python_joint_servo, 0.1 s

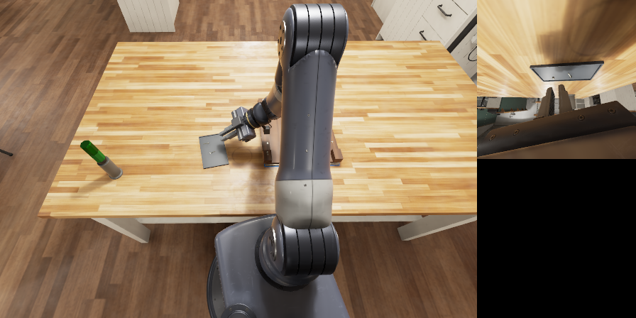R joints 11 53 96 65 57 20, 502 85 821, 13 75 -65, -97 -3 -24, 11. Torso joints 471. Base. Camera 7 139 1480, 50 -11 -86, -22 -98 0
arm.servo_j([0.195, 0.923, 1.677, 1.135, 0.991, 0.348])
arm.gripper.move(0.011)
torso.move(0.471)
base.move(0.000, 0.000, 0.000)

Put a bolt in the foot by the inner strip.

arm.servo_j([0.171, 0.986, 1.627, 1.165, 1.006, 0.561])
